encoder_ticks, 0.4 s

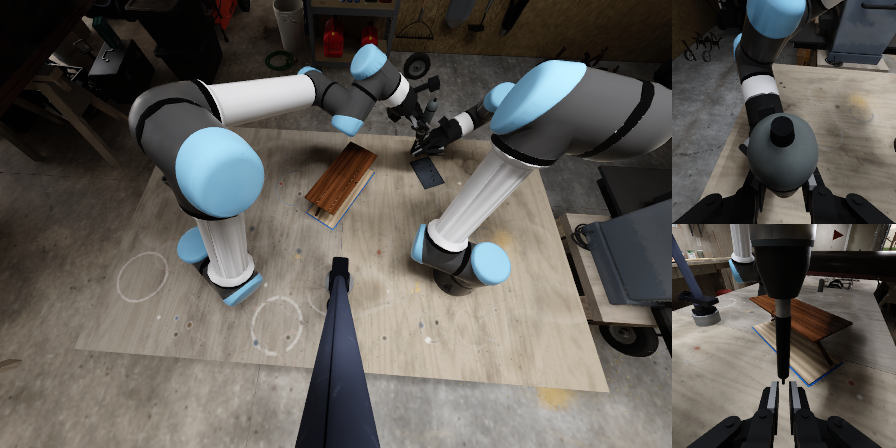R joints -20 19 106 67 49 22, 492 -264 156, -39 83 -40, 91 42 0, 10. L joints 38 22 90 151 60 -33, 478 -230 305, 12 -72 -68, -99 -16 -1, 31. Camera -103 4 839, 37 3 -93, 7 -100 0
1826,2266,3260,2814,2610,2297,10,2482,2301,3077,3765,2735,1678,31

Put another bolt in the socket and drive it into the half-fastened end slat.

1821,2286,3195,2761,2638,2277,10,2455,2252,3116,3714,2685,1598,10
